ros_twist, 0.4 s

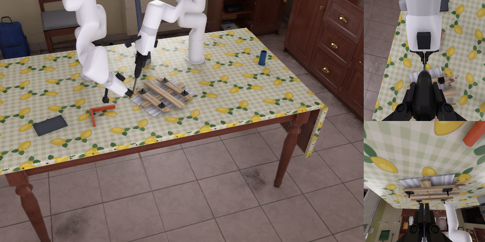R 478 -186 892, -16 65 -74, -97 -24 -1, 2. L 457 -111 1050, 10 -33 -94, -97 -23 -2, 31. Camera 1942 -414 1961, -72 25 -65, 31 95 3

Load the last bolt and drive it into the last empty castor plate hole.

right_twist: {linear: {x: -0.001, y: 0.001, z: 0.008}, angular: {x: 0.00, y: 0.00, z: 0.00}}
right_gripper: {position: 0.000}
left_twist: {linear: {x: 0.000, y: 0.000, z: 0.000}, angular: {x: 0.00, y: 0.00, z: 0.00}}
left_gripper: {position: 0.000}
